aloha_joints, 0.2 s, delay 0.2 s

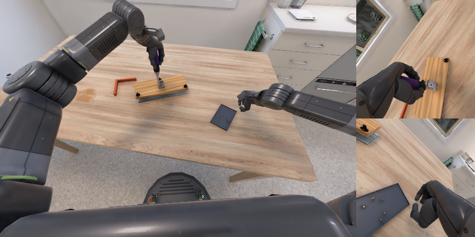R joints 77 75 -89 116 45 -55 63, 471 -353 57, 0 1 -100, 99 -12 0, 1, tips 17 36 106, 18 59 108, 7 44 74, -10 40 66, -21 39 60. L joints 91 19 -72 66 70 -72 12, 645 66 205, -4 9 -99, -84 54 8, 24, tips 21 -28 123, 24 -65 124, 7 -69 125, -11 -44 56, -22 -42 51. Torso joints 241. Base. Head -3 53. Camera 108 -6 555, 53 -3 -85, -6 -100 0
[1.585, 0.338, -1.252, 1.159, 1.220, -1.265, 0.204, 0.25, 0.021, -0.028, 0.123, 0.024, -0.065, 0.124, 0.007, -0.069, 0.125, -0.011, -0.044, 0.056, -0.022, -0.042, 0.051, 1.339, 1.315, -1.560, 2.023, 0.777, -0.967, 1.105, 0.01, 0.017, 0.036, 0.106, 0.018, 0.059, 0.108, 0.007, 0.044, 0.074, -0.010, 0.040, 0.066, -0.021, 0.039, 0.060, 0.241, 0.000, 0.000, 0.000, -0.059, 0.922]

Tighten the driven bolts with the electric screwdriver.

[1.581, 0.343, -1.253, 1.168, 1.218, -1.262, 0.208, 0.29, 0.015, -0.025, 0.124, 0.024, -0.069, 0.125, 0.006, -0.066, 0.125, -0.010, -0.041, 0.066, -0.021, -0.039, 0.060, 1.340, 1.314, -1.560, 2.023, 0.778, -0.967, 1.105, 0.01, 0.017, 0.035, 0.106, 0.018, 0.059, 0.108, 0.006, 0.044, 0.074, -0.010, 0.040, 0.066, -0.021, 0.039, 0.060, 0.241, 0.000, 0.000, 0.000, -0.059, 0.922]
